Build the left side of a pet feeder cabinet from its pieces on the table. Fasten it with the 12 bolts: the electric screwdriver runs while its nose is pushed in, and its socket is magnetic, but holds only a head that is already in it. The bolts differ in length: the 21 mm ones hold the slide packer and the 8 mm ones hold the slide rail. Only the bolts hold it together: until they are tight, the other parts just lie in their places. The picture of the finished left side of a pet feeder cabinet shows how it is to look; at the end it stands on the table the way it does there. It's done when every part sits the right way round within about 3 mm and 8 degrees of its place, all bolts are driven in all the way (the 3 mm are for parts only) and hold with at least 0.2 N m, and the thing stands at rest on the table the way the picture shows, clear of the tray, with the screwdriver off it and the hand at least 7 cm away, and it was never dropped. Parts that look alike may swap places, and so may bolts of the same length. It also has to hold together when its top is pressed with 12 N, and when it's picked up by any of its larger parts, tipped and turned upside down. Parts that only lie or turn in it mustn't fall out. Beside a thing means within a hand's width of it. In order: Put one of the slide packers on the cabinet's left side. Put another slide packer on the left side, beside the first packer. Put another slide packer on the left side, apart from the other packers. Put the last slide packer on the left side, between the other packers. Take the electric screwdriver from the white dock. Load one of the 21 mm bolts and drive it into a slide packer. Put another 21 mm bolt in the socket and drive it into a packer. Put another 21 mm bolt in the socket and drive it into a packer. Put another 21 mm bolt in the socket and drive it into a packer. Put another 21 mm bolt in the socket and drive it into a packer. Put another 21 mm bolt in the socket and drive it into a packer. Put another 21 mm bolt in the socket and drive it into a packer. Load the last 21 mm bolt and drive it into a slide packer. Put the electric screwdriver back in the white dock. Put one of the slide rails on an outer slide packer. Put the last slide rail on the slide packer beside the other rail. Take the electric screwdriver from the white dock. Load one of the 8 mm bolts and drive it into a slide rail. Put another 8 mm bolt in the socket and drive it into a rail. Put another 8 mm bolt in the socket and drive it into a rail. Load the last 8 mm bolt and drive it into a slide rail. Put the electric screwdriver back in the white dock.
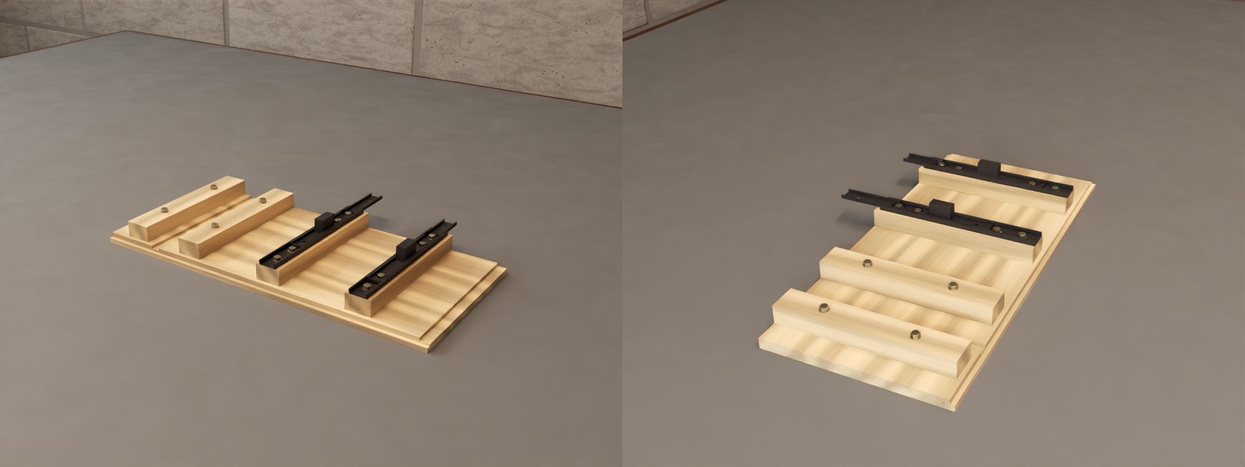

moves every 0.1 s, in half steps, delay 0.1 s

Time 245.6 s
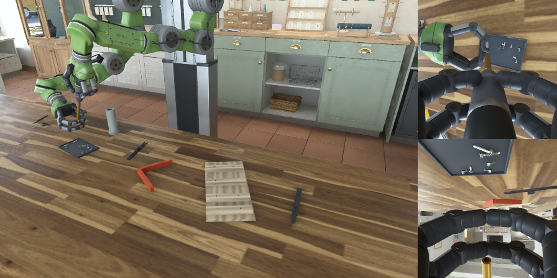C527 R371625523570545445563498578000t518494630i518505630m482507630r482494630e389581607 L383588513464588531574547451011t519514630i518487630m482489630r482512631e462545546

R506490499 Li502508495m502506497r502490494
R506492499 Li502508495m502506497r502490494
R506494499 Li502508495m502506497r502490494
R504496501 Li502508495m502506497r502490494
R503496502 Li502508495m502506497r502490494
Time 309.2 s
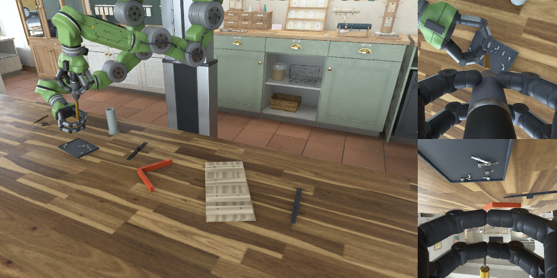C527 R370628524570546445563499578000t518494630i518506629m482506629r482494629e390591609 L379587515476594524594529481012t518515630i518487630m482489630r482512630e453546546

Li501508496m501506497r501494497
Lt500494495i501508495m501506496r501494497
Li501508495m501506496r501494497
Li501508495m501506496r501494497
Li501508496m501506497r501494497
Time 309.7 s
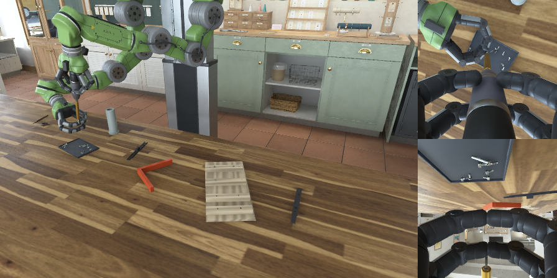C527 R370628524570546445563499578000t518494630i518506629m482506629r482494629e390591609 L379587515476594524594529481012t518515630i518487630m482489630r482512630e453546546

Li501508496m501506497r501494497
Li501508496m501506497r501494497
Li501508496m501506497r501494497
Li501508496m501506497r501494497
Li501508496m501506497r501494497
Li501508496m501506496r501494497
Li501508496m501506496r501494497
Li501508496m501506496r501494497
Li501508496m501506497r501494497
